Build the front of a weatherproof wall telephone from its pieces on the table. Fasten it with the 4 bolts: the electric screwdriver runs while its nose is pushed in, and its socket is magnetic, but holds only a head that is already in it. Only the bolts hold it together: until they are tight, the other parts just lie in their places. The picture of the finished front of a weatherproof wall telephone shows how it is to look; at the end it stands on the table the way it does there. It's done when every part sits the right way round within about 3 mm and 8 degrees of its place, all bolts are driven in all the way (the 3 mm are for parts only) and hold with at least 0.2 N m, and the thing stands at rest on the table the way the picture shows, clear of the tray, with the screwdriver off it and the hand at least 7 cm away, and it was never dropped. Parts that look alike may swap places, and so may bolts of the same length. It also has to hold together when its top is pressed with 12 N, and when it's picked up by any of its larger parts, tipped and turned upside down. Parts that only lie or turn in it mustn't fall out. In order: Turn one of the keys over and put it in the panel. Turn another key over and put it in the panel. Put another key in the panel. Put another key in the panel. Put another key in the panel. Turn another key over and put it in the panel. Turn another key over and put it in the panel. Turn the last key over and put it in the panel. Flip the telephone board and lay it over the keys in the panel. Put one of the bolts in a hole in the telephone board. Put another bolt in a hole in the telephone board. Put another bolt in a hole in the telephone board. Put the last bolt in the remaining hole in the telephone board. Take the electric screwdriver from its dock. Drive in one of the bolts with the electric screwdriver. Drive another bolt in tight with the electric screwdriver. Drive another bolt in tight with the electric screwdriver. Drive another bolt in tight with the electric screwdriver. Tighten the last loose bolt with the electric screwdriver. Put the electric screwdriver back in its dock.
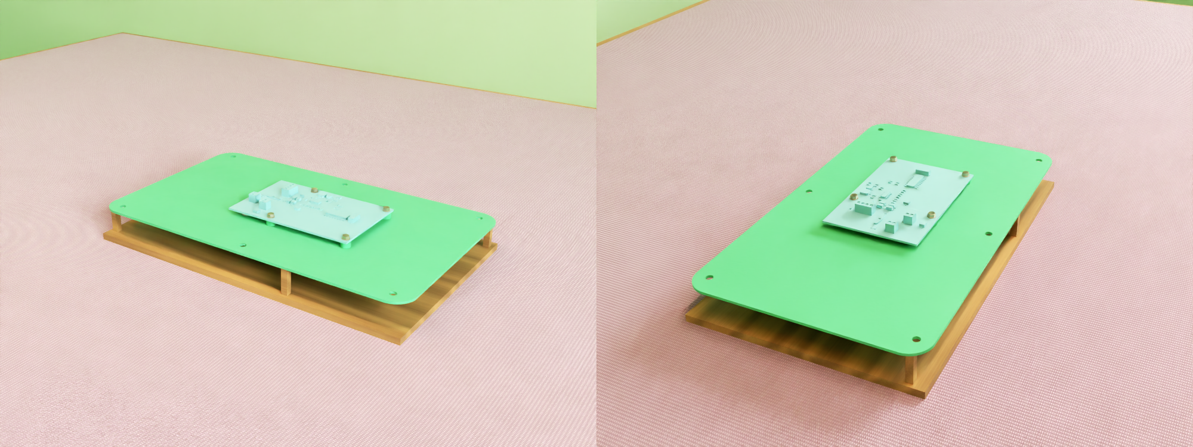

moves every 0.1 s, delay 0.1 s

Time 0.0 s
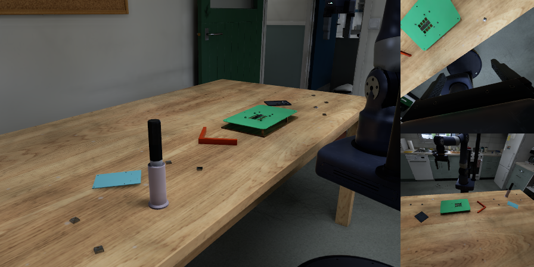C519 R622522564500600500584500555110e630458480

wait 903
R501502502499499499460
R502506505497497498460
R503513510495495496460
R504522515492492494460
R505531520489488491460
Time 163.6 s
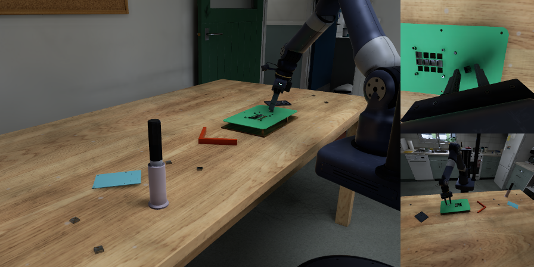C519 R575593595479598507531500595035e610478533

R502498499495500484500
R502499500497500490496
R502500500499500495500
hold
R500499499
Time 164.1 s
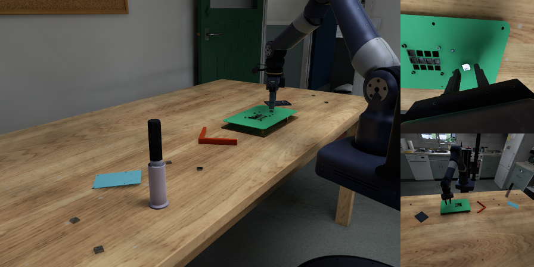C519 R575592595500600500531499595034e604482534

hold
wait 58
R501499499500501500491
R501500499500507500500
R501500499500515500500
R500500499500528500500
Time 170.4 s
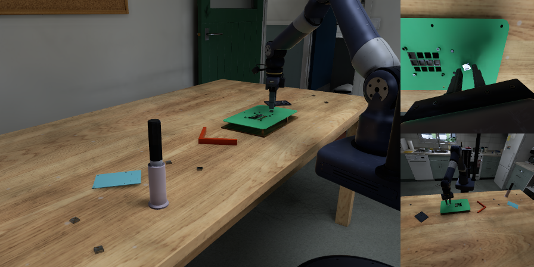C519 R575593595500600500542500591025e604482534

R500500500500541500500
R500500500500549500500
R500500500500553500500
R500500499500554500500
R500500499500553500500
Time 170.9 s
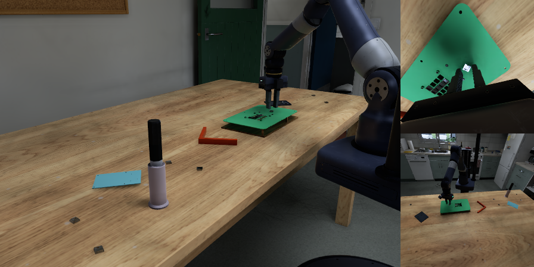C519 R575593595501600500597499522025e603482535

R501502499500545500500
R501505500500533500500
R501506500500520500500
R500505499501509500500
R501503499
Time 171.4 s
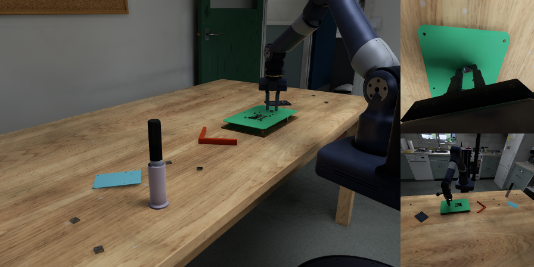C519 R575596595501600500595499469025e603483536

hold
hold
hold
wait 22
R500499499500500501497
R500499499500500501496
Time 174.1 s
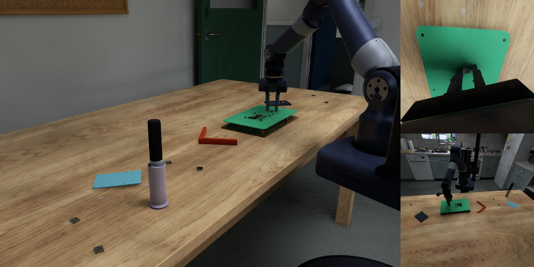C519 R575596595501600500595499469022e603483536

R501500500500500500497
R501500500
R500499499500500500497
R500499499
R501499499500500500497
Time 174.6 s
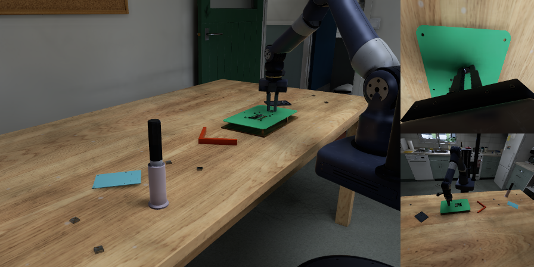C519 R575596595501600500595499469016e603483536

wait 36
R500498500
R500496499
R497493497500495500500
R494490494500488500500
R488489489500478500500
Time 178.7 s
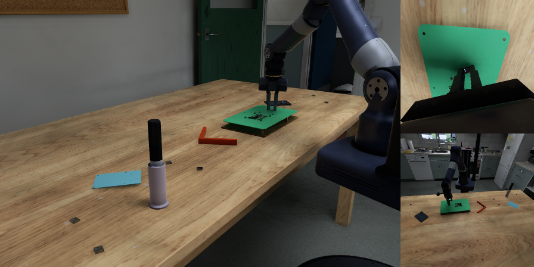C519 R574594594501600500597499474016e603482534

R483490484500468500500
R479492482500460500500
R476496480500454500500
R475501478499454500500
R475504478499458500500
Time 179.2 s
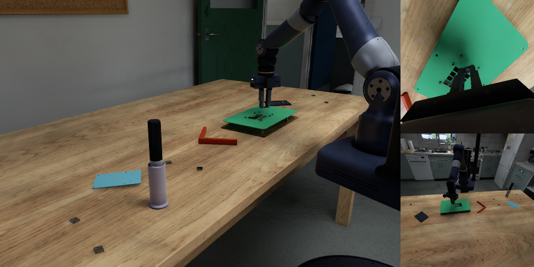C519 R564590586501600500594499535016e599480529

R479506481500468501500
R484507485500478501500
R489507490500488500500
R494506494500495500500
R498503498
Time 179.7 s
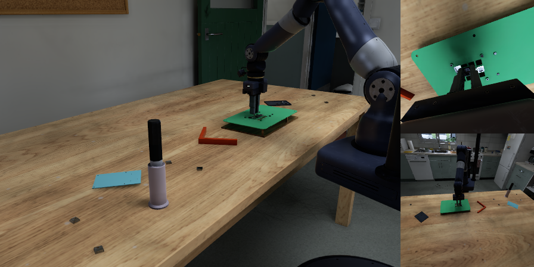C519 R553594577501600500563499578016e593481526

hold
hold
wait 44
R500500500
R500501499
R500502499
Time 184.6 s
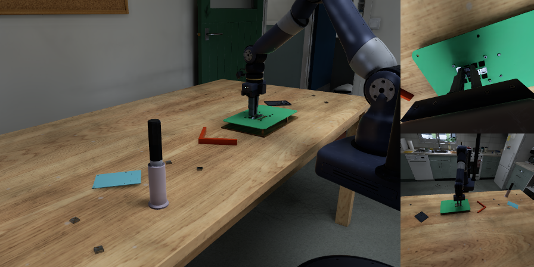C519 R552595577501600500562499579016e592481527

hold
R501501500
R501501500
hold
R500500499
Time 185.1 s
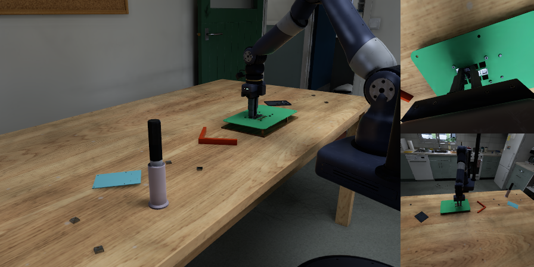C519 R552596577501600500562499579016e592482527

hold
hold
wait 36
R501500500
R502500501
hold
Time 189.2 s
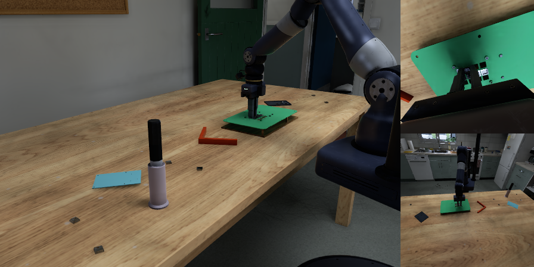C519 R552596577501600500562499579016e592482527

hold
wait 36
R501499500500500500505
hold
hold
hold
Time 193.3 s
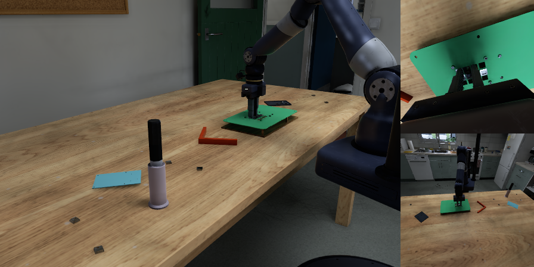C519 R552596577501600500562499579021e592482527

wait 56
R500498500
R501496500
R501495500
hold
R501498500
R501499500500500500488
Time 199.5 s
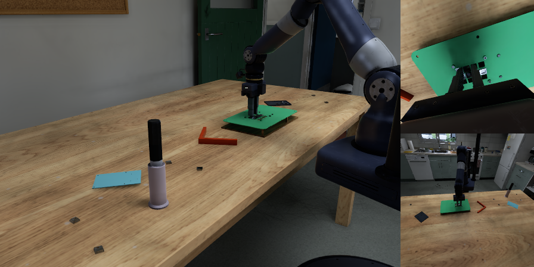C519 R552595577501600500562499579021e592481527

hold
hold
hold
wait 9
R501500499
R500501499
